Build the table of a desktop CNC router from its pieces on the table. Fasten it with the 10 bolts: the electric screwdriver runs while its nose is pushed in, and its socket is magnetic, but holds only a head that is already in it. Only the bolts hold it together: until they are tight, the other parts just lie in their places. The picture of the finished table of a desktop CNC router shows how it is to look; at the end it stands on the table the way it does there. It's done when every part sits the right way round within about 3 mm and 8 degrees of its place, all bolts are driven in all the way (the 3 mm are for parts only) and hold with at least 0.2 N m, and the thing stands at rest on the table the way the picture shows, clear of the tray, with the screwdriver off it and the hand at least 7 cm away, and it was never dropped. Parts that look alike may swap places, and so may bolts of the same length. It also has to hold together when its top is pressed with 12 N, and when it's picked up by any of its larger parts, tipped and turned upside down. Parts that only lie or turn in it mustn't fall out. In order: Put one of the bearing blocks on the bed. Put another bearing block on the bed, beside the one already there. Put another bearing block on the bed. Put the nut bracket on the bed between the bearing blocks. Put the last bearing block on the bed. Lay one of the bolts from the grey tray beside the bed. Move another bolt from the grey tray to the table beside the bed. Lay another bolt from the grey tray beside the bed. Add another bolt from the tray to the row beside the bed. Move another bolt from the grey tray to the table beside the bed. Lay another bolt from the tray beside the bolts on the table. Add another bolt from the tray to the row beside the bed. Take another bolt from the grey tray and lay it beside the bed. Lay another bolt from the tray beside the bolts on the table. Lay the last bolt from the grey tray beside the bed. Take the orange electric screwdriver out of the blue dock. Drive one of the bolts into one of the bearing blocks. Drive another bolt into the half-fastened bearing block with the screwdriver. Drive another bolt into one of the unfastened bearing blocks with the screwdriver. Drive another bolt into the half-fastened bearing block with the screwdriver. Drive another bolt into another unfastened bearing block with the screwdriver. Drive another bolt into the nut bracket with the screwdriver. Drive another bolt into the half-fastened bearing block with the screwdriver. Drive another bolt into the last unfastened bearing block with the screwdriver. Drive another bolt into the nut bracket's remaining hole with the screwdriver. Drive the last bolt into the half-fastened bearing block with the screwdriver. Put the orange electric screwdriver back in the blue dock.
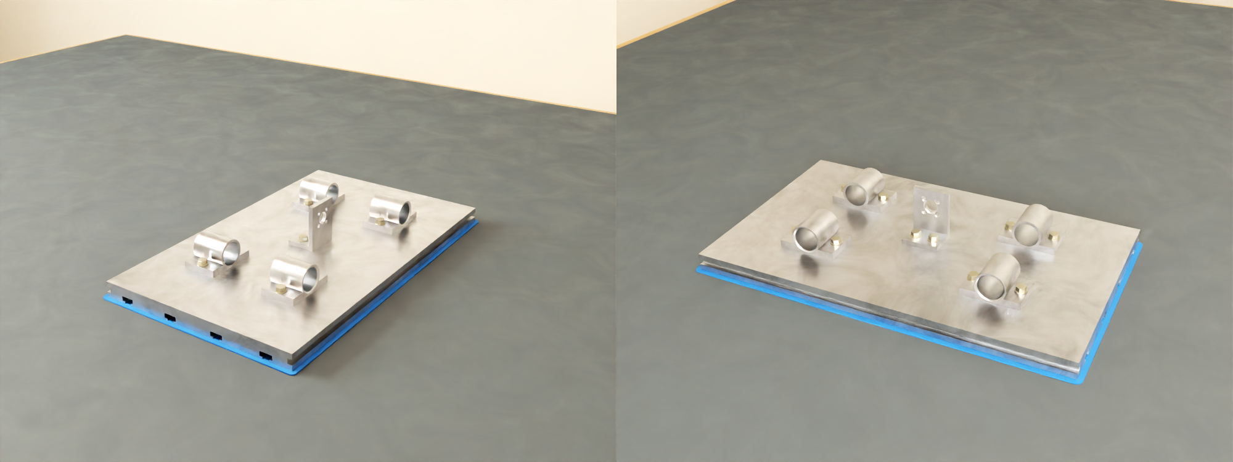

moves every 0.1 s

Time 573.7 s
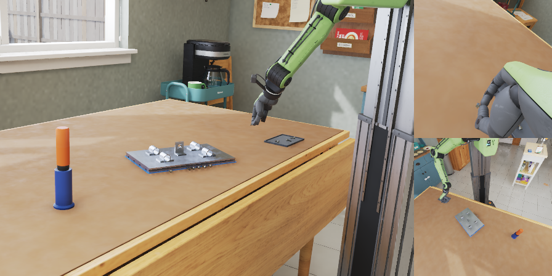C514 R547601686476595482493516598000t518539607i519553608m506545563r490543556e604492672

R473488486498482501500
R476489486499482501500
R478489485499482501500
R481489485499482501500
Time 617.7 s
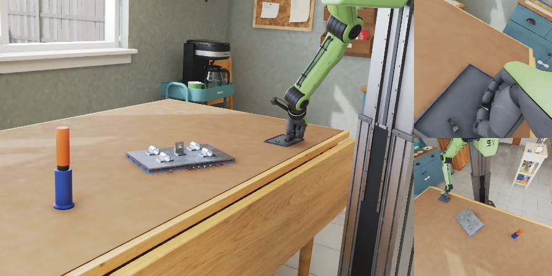C514 R585618699485598508549500587003t518534606i518560608m506543574r490540566e612507657

R500501500
R500500500500500500500
hold
Rt500499500i500501500
hold
Rt500501500i500499500
Rt500505500i500495500
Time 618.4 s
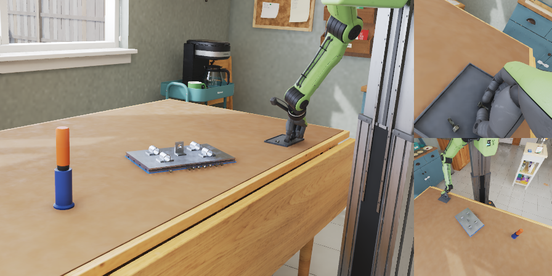C514 R585618699485598508549500587003t518534606i518560608m506543574r490540566e612507657

hold
Ri501495500
Ri501495500
Rt500501500i501495500
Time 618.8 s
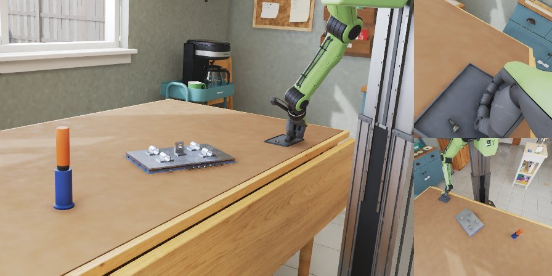C514 R585618699485598508549500587000t518538606i519554608m506543574r490540566e612507657

Rt500501500
Rt500499499i500499499
Rt500501498i500498498m500500498r500501498
Rm500500497r500500497
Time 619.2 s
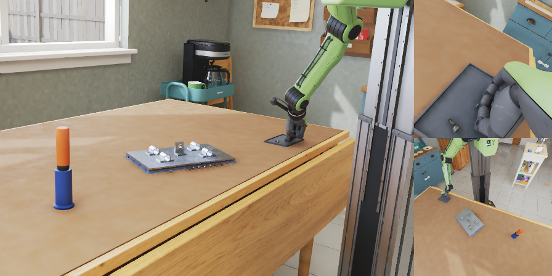C514 R585618699485598508549500587000t517537606i519552608m506543573r490540566e612507657

Rt501504498i501496498m500500497
R500499499m500500497r500500497
R500497499m500500497r500500497
R500493500501500500500i500496498m500500497
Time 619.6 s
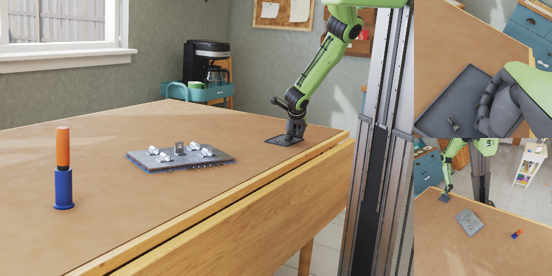C514 R585617699485598509549500587000t518538605i520552607m506544569r490540562e613507657

R500490501t500504499m500500497r500500497
R500493501m500500497
R500497500m500500497r500501497
Rm500500497
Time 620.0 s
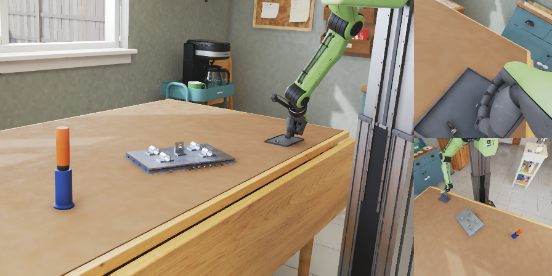C514 R585615699484598510549499587000t518538606i519552608m507544565r490541558e614504659

R500499500500500500500m500501498r500501498
Rm500501498r500501499
R500500500m500501499r500501499
Rr500501499
Rr500501499
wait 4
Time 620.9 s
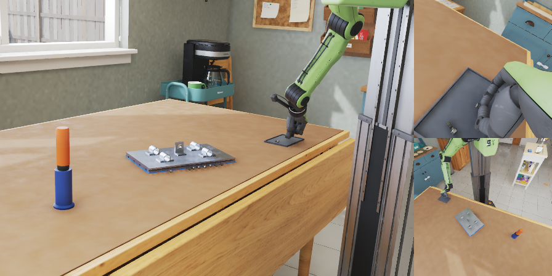C514 R585615699485598510549499587000t518538606i519552608m507545563r490543556e614504659

R497499500500499500500
R493496500499497501500
R487493501499495501500
R483491501499493501500
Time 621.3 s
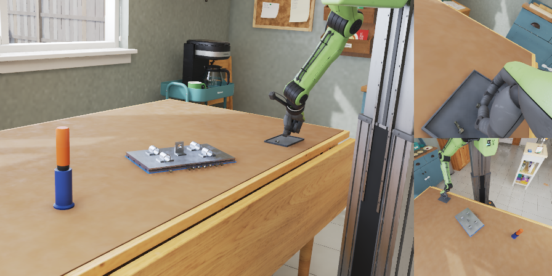C514 R580613699483598508544501590000t518538606i519552608m507545563r490543556e613503661

R478489500499491501500
R472487498498489502500
R467485496498487502500
R465482494497484502500
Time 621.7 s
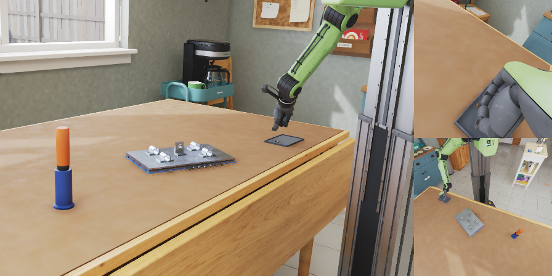C514 R568607697480598502528504596000t518538606i519552608m507545563r490543556e611498665

R464481490497483501500
R464481486497482501500
R465480482496482501500
R467480479496482501500
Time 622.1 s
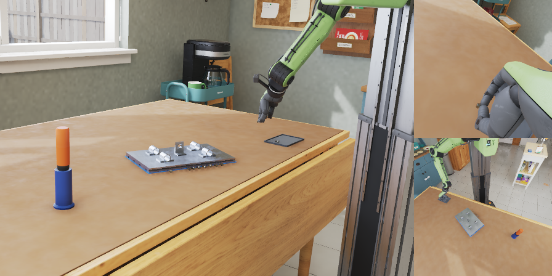C514 R553598690480598491502509600000t518538606i519552608m507545563r490543556e606490672

R471481477496483500500
R474482475496483500500
R477484475496484500500
R481487477497485500500
